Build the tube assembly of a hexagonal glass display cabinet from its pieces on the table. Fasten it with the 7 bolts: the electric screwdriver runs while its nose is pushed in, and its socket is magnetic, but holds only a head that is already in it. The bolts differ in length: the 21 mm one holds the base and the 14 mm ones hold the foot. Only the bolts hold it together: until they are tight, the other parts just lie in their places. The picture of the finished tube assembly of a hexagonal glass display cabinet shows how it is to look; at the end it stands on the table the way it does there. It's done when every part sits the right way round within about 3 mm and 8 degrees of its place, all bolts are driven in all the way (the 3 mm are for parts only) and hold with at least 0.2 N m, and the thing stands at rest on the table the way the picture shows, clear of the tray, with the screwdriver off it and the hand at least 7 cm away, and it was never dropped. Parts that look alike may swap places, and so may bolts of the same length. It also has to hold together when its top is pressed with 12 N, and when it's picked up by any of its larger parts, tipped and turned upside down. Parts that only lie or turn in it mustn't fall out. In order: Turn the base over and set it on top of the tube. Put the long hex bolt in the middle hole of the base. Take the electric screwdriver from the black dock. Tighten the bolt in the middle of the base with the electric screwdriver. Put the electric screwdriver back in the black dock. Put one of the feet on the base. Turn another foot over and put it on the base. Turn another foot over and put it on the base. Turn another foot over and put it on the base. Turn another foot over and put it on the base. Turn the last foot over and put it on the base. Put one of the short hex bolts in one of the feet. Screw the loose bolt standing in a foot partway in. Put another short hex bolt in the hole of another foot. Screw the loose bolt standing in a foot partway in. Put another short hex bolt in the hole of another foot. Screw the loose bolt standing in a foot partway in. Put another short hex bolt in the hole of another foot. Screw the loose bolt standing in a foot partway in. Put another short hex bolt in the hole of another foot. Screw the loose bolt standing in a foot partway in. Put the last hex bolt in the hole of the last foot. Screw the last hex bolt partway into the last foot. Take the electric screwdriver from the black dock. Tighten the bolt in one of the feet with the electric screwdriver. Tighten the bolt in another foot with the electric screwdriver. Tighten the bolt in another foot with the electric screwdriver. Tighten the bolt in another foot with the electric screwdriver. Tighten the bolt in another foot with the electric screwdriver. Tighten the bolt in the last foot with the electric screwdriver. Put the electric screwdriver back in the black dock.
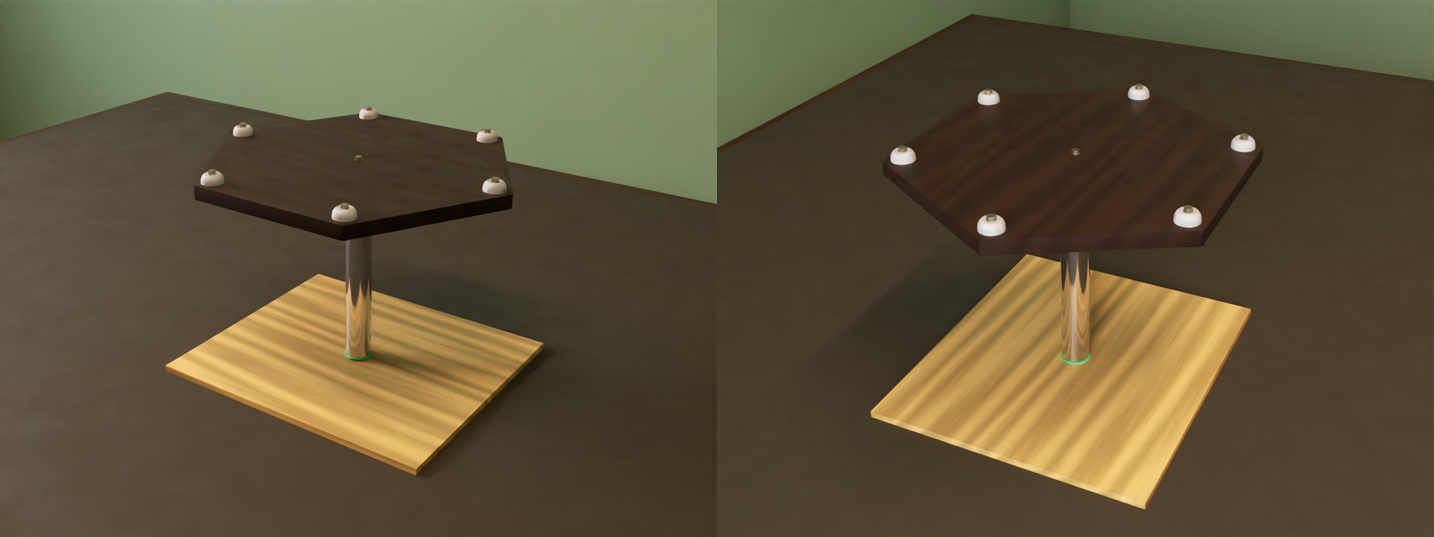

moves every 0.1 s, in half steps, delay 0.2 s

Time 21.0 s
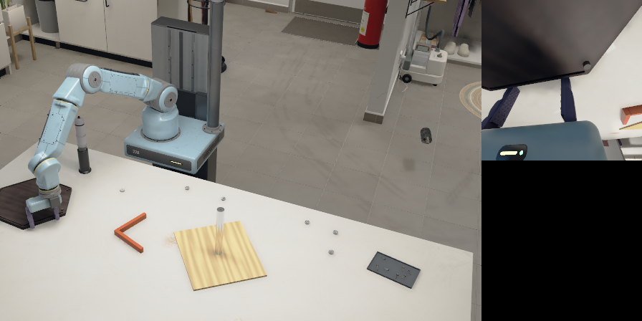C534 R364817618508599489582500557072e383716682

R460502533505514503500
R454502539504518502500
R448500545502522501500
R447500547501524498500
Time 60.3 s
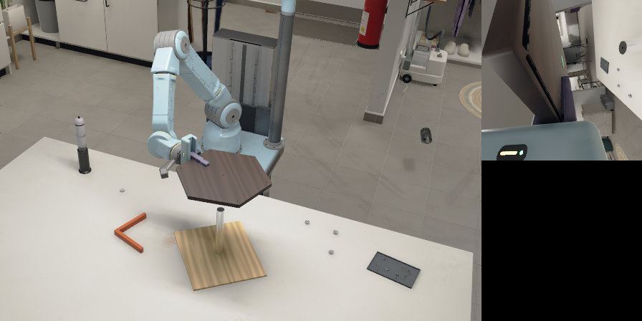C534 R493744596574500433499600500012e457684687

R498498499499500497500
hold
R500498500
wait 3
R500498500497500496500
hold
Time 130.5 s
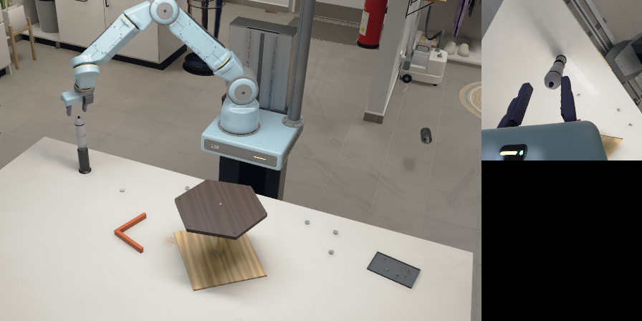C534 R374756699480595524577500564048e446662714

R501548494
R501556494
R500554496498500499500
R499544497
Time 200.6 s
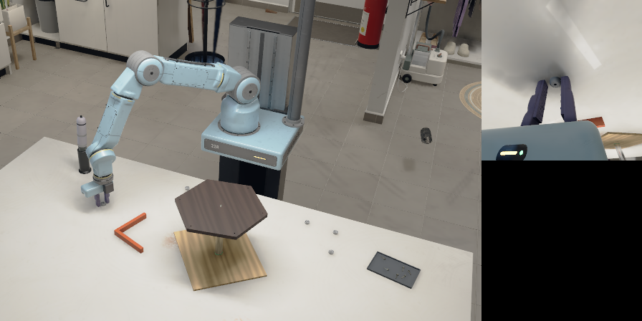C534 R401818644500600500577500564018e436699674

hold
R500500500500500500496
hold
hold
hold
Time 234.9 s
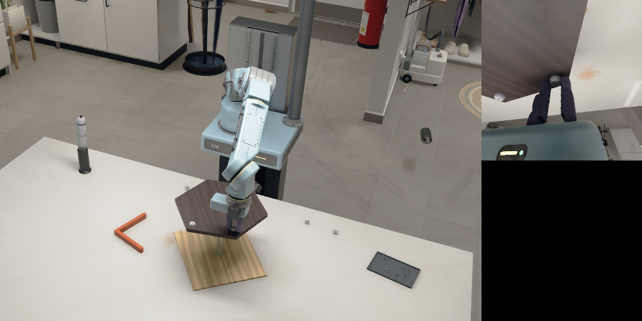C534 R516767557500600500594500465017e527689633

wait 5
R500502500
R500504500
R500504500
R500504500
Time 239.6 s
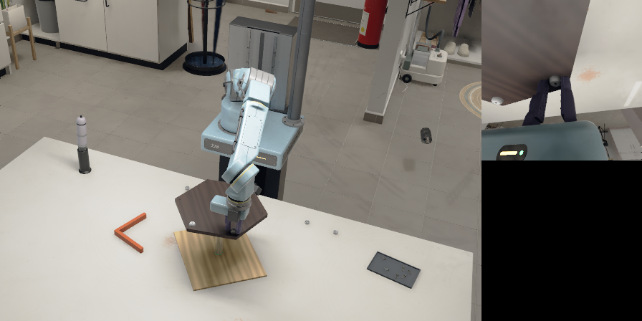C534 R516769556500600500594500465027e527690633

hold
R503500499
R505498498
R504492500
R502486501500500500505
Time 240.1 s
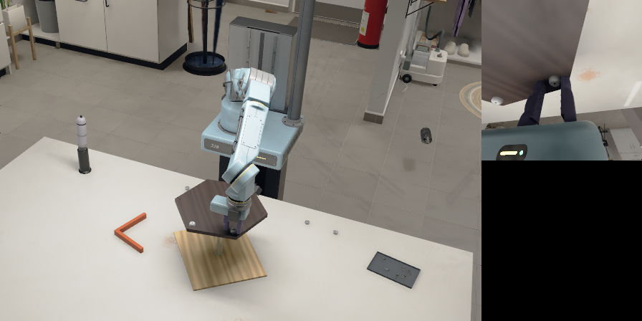C534 R517768556500600500594500465026e527690633

R510480503501502498500
R522476505504506497500
R546478516508510498497
R569484524512516495500
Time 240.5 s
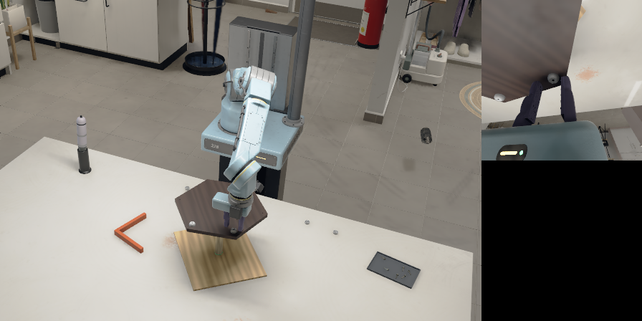C534 R519765557501600501593499464031e528689633

R589492530515522492500
R598498533518526492500
R604500536519526490500
R604500536518526487500
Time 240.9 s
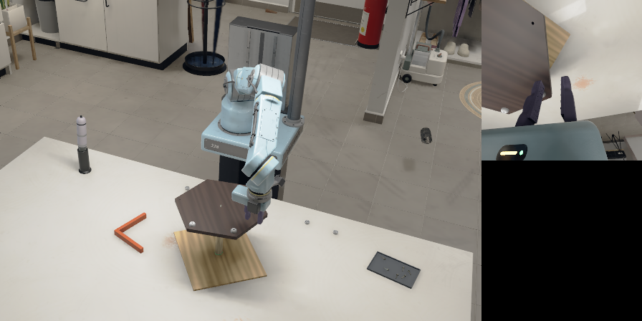C534 R535762562506599510587499451028e534688635

R597506539517526486500
R593514543517524486500
R585526548517524486500
R573540553515526485500
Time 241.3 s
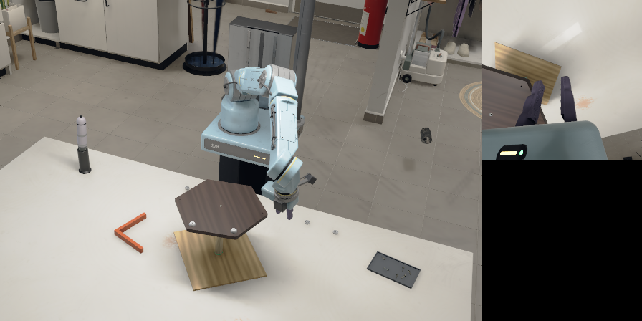C534 R557763570518596520576499435028e542688637

R561554556513526484500
R558560561513526484500
R554564561513526484500e523500508
R554566561511526483500
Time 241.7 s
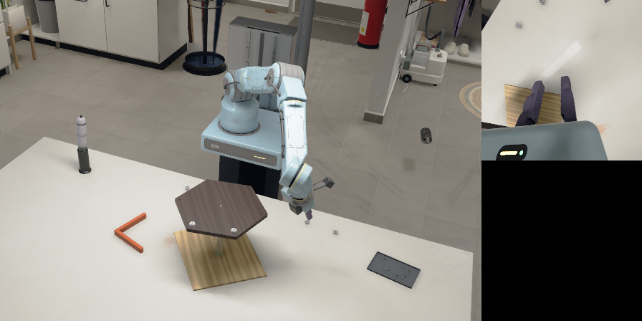C534 R573773582533591525562499421028e548687639

R556566560510526482500
R558564561510524481500
R558562561509524480500
R556562560508526481500
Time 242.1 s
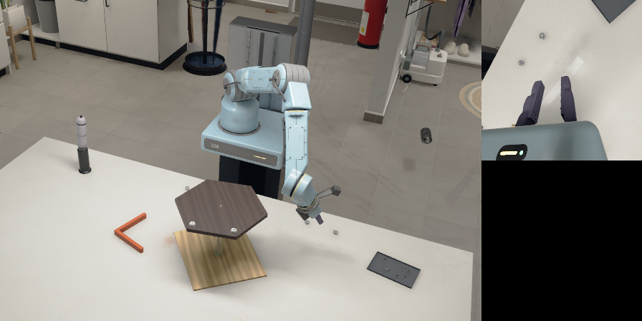C534 R585787595550583524545500411028e553687640

R554566561508526481500e509528491
R550562554505524482500
R541558545504520484500
R530550532502514488500
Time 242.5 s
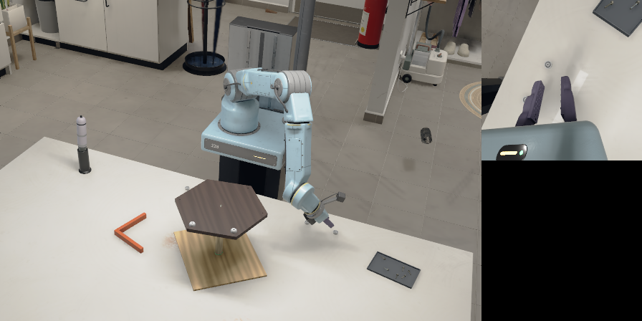C534 R597801608565574518527500404028e554692639

R519538519502510492500
R510524507
R504510502
R502504501
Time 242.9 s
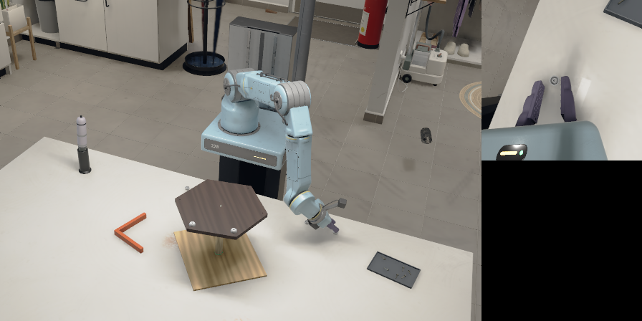C534 R603811614572568512517500401028e555700636

hold
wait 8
R501506503
R504512505
R506516506
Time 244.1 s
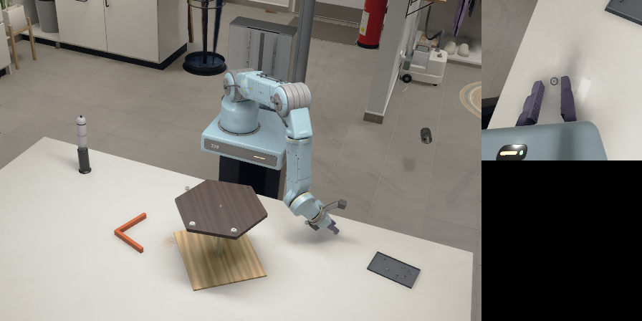C534 R604812614572568512517500401028e555701635

R506518506
R504516505
R501512503
R499506502
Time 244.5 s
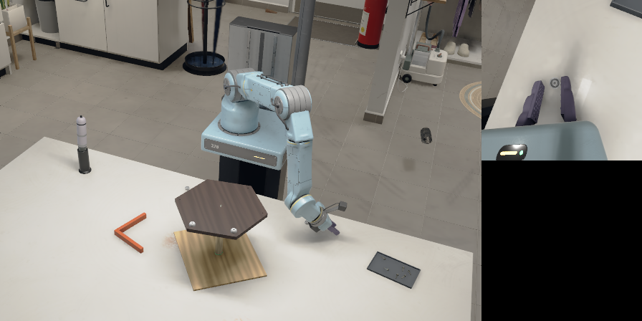C534 R605815615572568512517500401028e556704635

R499502502
hold
hold
R500500500500500500487
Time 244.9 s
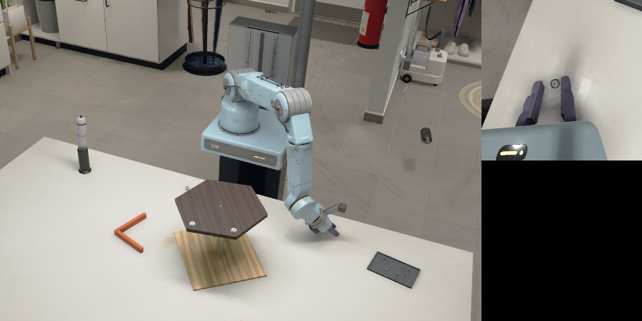C534 R605817616572568512517500401028e556705634

hold
hold
hold
hold
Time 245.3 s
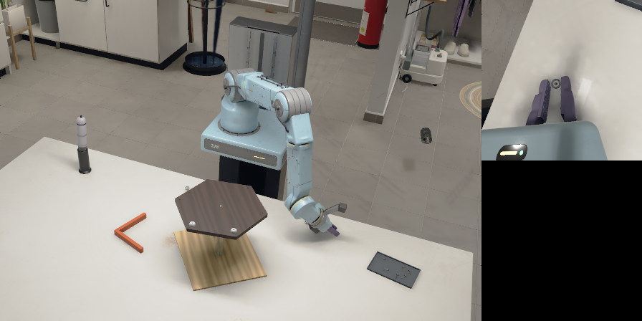C534 R605817616572568512517500401018e556705634

R500500500500500500496
hold
hold
hold
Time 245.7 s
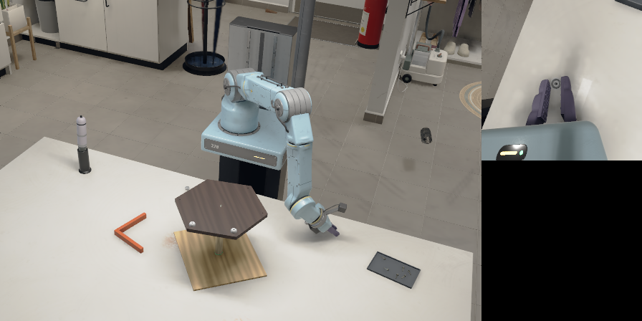C534 R605817616572568512517500401018e556705634

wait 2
R500498500498500504500
R500496500498500512500
R502496501496500525500
R502496501492500539500
R500496500490500547500
R500498500491502550500
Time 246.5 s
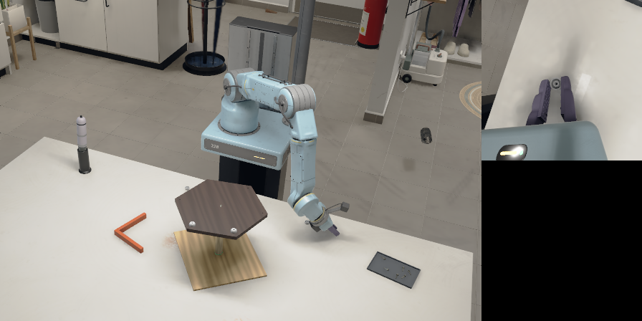C534 R605816616565575511517500401018e561702638

R500500500491502550500
R500500500490500552500
R500502500490500552500
R501504498490500552500
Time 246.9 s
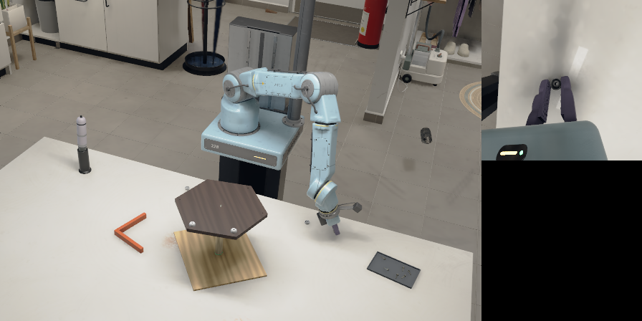C534 R605816616535593506517500401018e579697652

R501502498490500552500
R500500500489500553500
R499500502489500551500
R500502500490500547500
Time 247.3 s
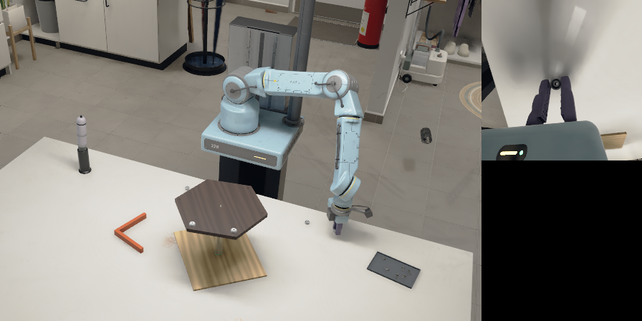C534 R605816616498600500517501401018e600706671

R504504500493500535500
R510506503497500519500
R513506505501500498500
R519508503505500478500
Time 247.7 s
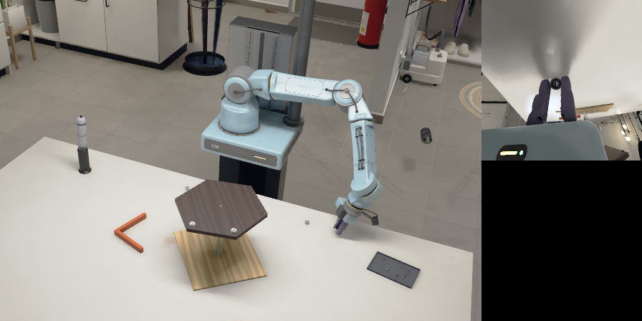C534 R605816616465594494517500401018e610721684

R519508503507500463500e479456471
R520508504509500455500
R517506502508500461500
R511504501505500469500
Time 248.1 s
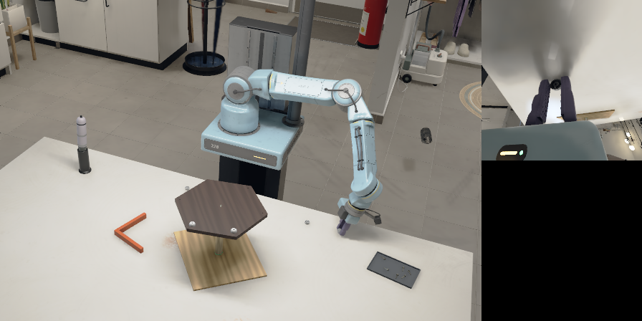C534 R609817616477597496516500401018e609717682

R506502501502500480500
R504500502502500492515
R502502501501500498506
hold
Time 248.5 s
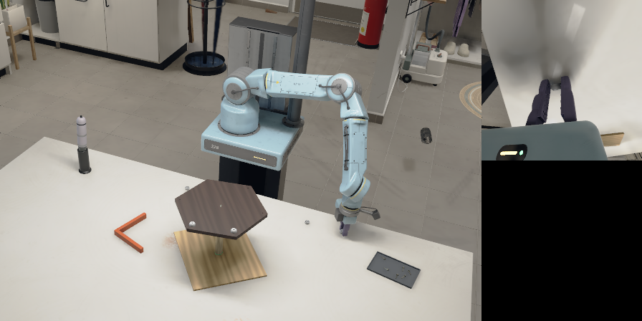C534 R611818617500600499517499401018e602709674

hold
hold
hold
hold
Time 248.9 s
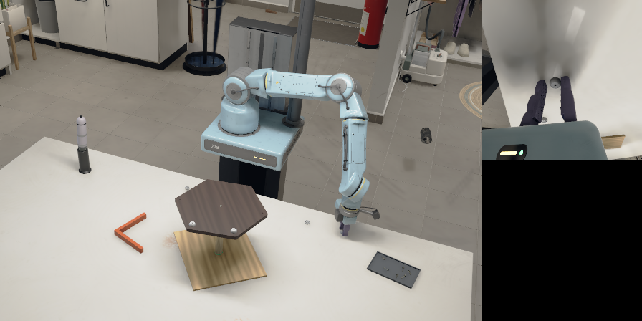C534 R611818617501600500517500401024e602709673

R501500498
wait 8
R497498501
R497498501500500500492
hold
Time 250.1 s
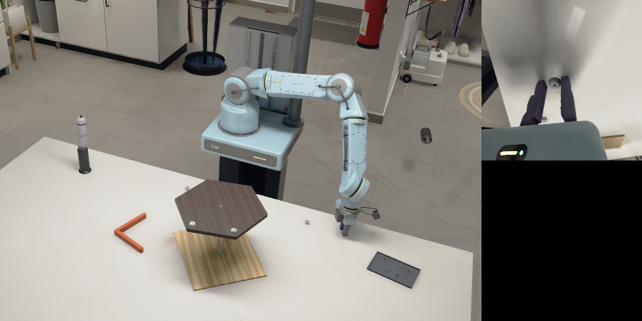C534 R611818617501600500517500401024e602709673

R500500500500500500496
hold
hold
hold
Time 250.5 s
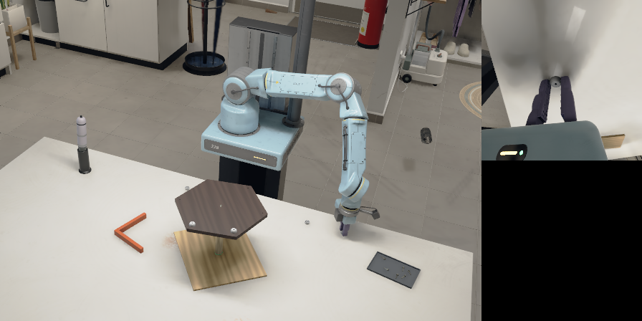C534 R611818617501600500517500401018e602709673

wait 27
R502496501
R502488501
R497476496500496500500
R490462490500492500500
R479446480502484501500
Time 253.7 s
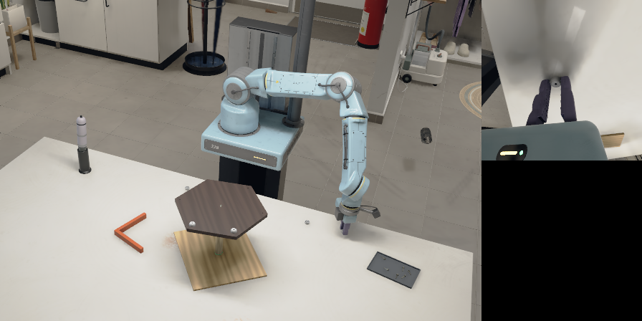C534 R611816617501600500517500401017e602708674

R469434469502474501500
R459426458500466500500
R453424452500460500500
R452424449500458500500
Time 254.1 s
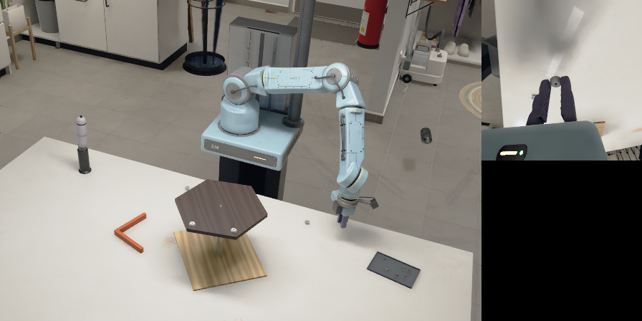C534 R606804612501600500532500405017e597699672

R452424449500458500500
R451424451500458500500
R450422450500458500500
R451424448500458500500
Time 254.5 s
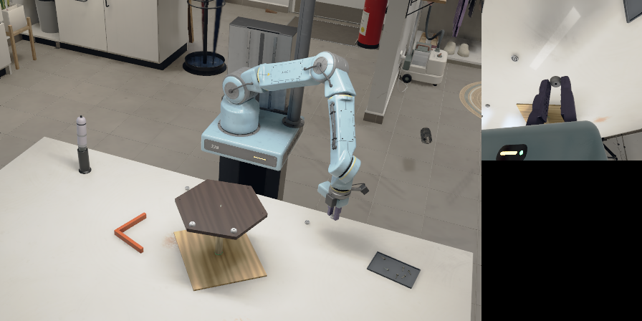C534 R595787601501600500560500420017e586687665

R451422448500456500500e453468477
R446428453500456500500
R440440459499458502500
R427458467499458502500
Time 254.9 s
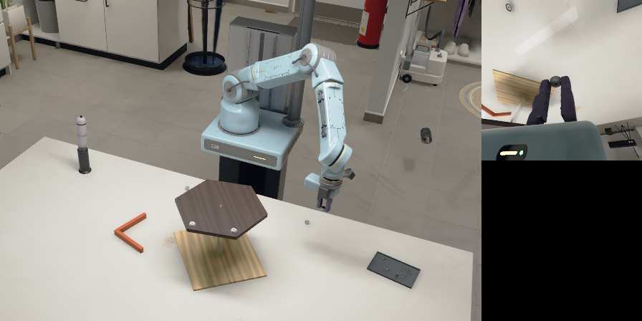C534 R584770590501600500583500444017e574679660

R416474475500458500500
R403486482500458500500
R396494487500458500500
R398500490500458500500
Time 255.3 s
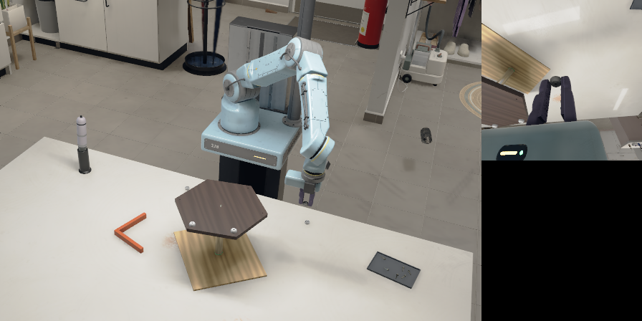C534 R567762584500600500596500473017e562673656

R400502491500458500500
R409506492500464500500
R427510492500472500500
R454512496499480502500
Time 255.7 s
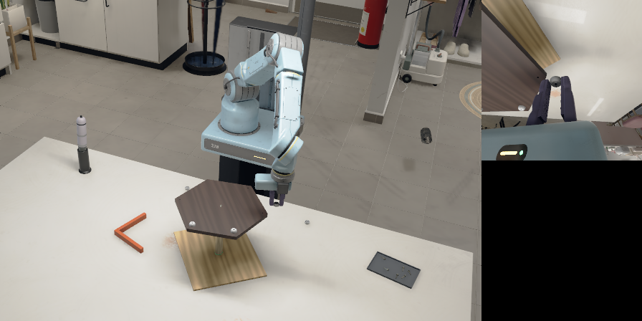C534 R545762582500600500600500504017e547669652

R478512499499490502500
R491508500
hold
R501502498500500500500
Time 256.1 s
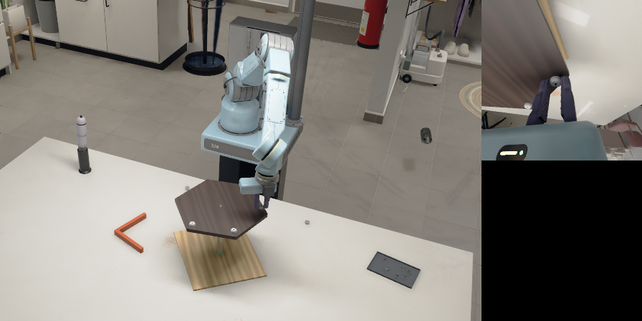C534 R536764581500600500599500516017e539668649

hold
R500500500
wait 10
R500506500
R501512498
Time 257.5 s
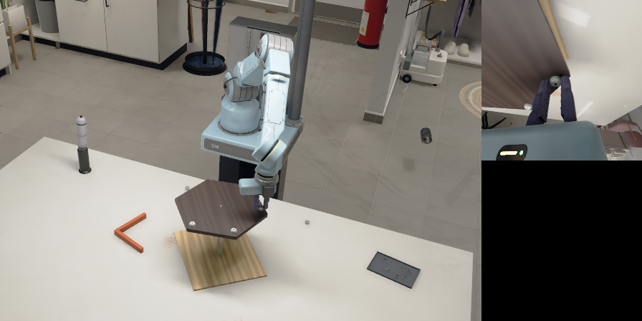C534 R536765581500600500599500516017e539669649

R501516498
R501514498
R500510500
hold
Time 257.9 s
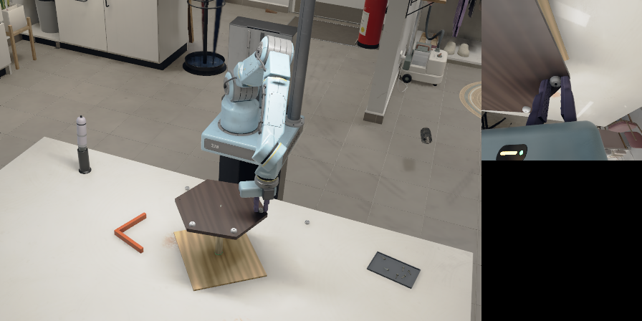C534 R536767581500600500599500516017e539670648

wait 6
R500502500
R500506500
R500506500
R500506500
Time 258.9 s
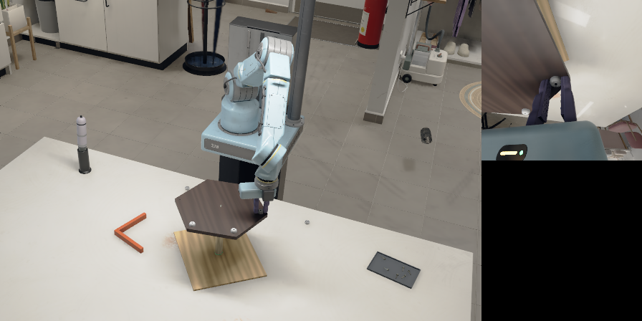C534 R536768581500600500599500516017e540670648

R500500500
hold
hold
hold
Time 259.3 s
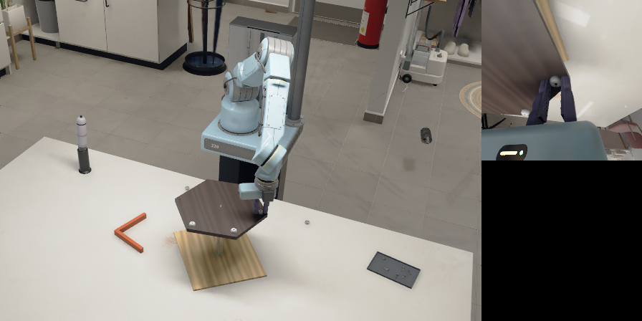C534 R536769581500600500599500516017e540671647

hold
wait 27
R500500500500500500514
R500500500500500500508
hold
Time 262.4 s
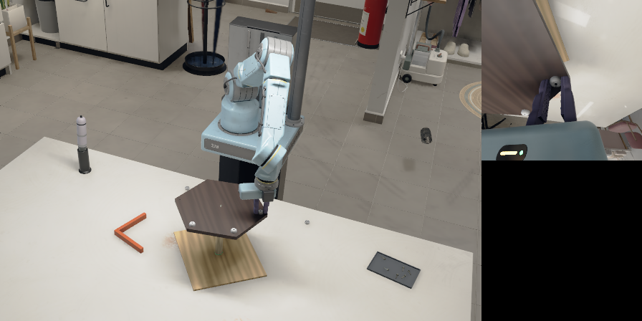C534 R536769581500600500599500516018e540671647

hold
hold
R504498500
R504494500
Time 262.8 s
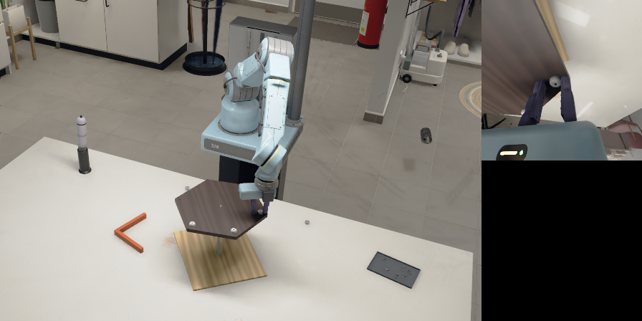C534 R536769581500600500599500516025e540671647

R502488501
R507482504503502499505
R519476508506508501500
R538476514511518501500
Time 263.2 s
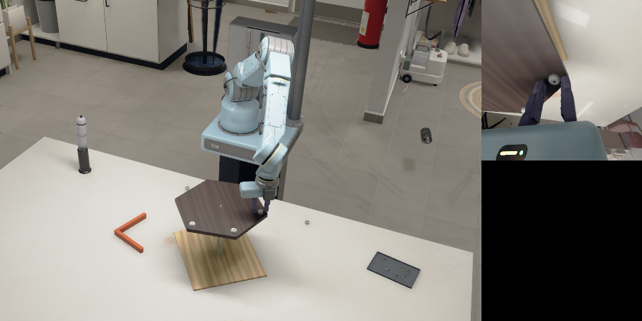C534 R537767581500600500599500516026e540670648

R561482522518528501497
R575492529523538499500
R586506538526544498500
R580524546528548495500
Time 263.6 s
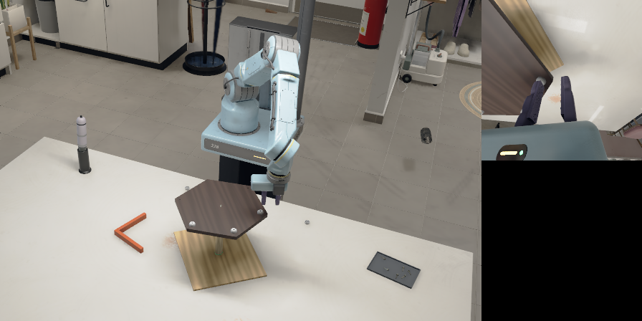C534 R547762584500599510600500500028e545670650

R567544552529548493500
R551560557528548490500
R541574563527548487500
R532578563526548485500e507528483
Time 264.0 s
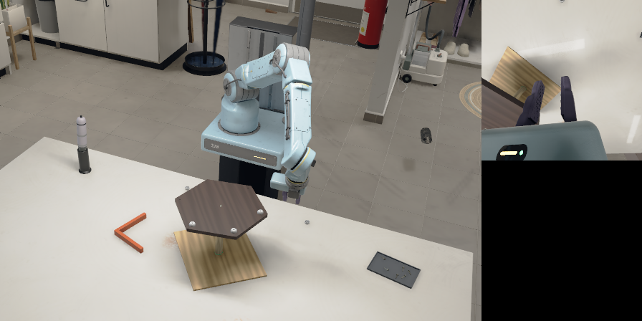C534 R563769595512595529594499465028e552675649

R531582565526550482500
R532580563522550480500
R530580562520548479500
R530576557519546478500
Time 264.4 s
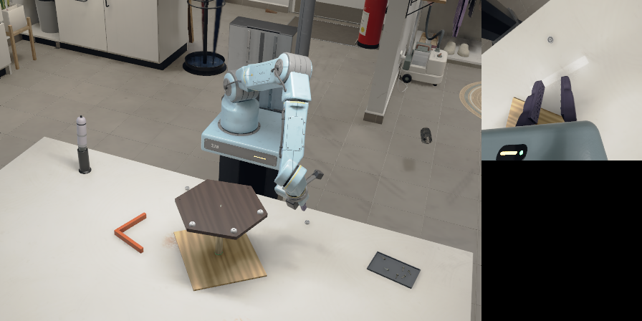C534 R571786608535586538574499433028e554681645

R530578557515548476500
R526570548511542479500
R518560537509532484500
R512546525506520489500e491540479
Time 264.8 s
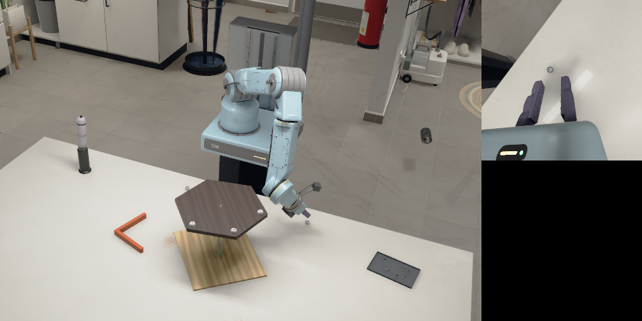C534 R578802620561573531546499411028e550689639

R506532515503510495500
R503518506
hold
hold
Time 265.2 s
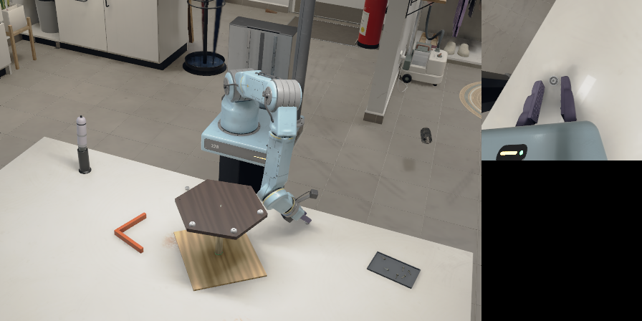C534 R581811625569568525534500406028e548697634

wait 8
R503504504
R505510507
R506516510
R506520510500502500500
